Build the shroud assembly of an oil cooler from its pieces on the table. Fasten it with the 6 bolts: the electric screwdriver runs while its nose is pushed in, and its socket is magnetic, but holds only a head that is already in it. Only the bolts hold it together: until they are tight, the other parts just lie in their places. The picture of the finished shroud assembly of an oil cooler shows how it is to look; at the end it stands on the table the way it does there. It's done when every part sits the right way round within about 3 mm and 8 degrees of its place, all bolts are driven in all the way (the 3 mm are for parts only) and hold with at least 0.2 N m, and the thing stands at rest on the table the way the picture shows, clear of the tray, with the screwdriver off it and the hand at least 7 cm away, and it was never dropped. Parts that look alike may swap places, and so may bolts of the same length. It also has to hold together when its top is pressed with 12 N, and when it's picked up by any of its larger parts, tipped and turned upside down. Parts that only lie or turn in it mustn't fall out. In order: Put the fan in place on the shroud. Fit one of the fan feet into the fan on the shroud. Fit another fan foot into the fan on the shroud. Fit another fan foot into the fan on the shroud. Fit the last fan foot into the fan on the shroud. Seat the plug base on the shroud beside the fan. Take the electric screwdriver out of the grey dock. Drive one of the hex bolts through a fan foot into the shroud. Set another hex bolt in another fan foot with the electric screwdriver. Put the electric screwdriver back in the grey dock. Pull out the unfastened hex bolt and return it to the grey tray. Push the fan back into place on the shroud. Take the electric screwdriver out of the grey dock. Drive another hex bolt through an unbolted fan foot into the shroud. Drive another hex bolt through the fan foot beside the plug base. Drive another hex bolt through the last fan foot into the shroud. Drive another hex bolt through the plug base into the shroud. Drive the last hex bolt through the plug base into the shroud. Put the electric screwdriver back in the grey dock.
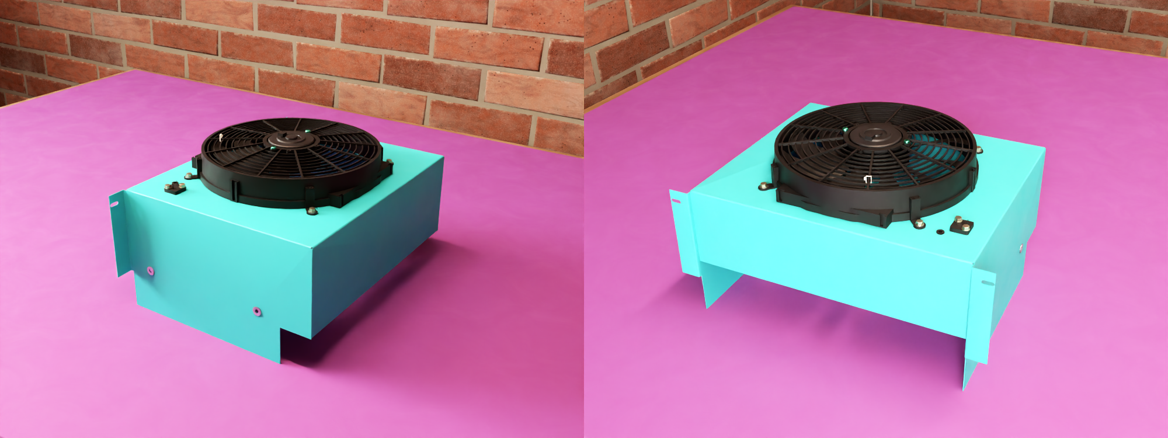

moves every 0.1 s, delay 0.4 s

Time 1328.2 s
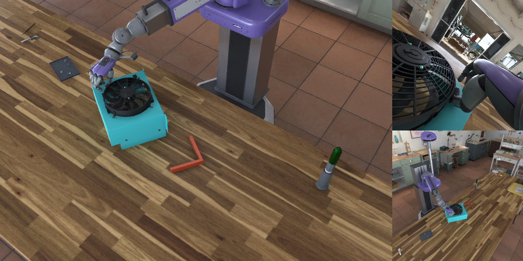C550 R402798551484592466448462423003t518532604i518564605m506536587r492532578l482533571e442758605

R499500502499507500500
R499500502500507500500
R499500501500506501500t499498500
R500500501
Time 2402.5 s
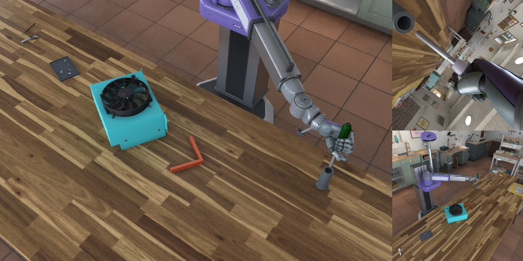C550 R615770444504511401599509505000t536563603i519532573m505529573r492526569l481529565e579756516

hold
Ri501499493
Ri500500498
Ri500500499l502502490
Ri500500499
R499498501i500500499
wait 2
R500499501l502502490
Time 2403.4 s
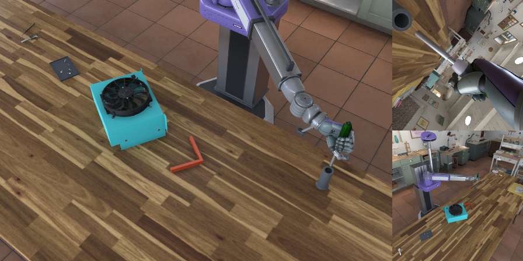C550 R615770444504511401599509505000t536564603i519532575m505529574r492526569l482529564e579756516

hold
Rl502501490
hold
hold
hold
Rl501501491
hold
hold
hold
hold
hold
Rl501501491
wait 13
Rl501500490
hold
hold
hold
hold
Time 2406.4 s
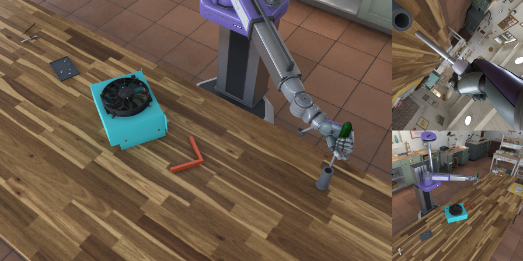C550 R615770444504511401599509505000t536564603i519532575m505529574r492526569l481529564e579756516

hold
hold
hold
hold
Rl501501490
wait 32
Rl501502490
hold
hold
hold
hold
hold
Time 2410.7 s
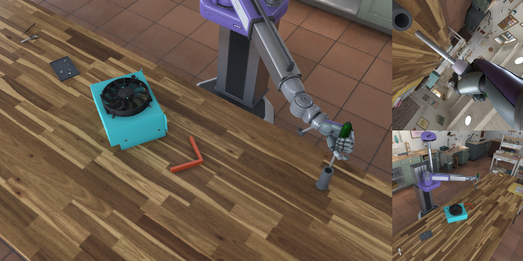C550 R615770444504511401599509505000t536564603i519532575m505529574r492526569l481529564e579756516

hold
hold
Rl501501490
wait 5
R497497503499499501500
R489494507498497503500
R479491512496496506500
R467491519495495508500
R458493524496495509500
R454495526497495509500l501500490
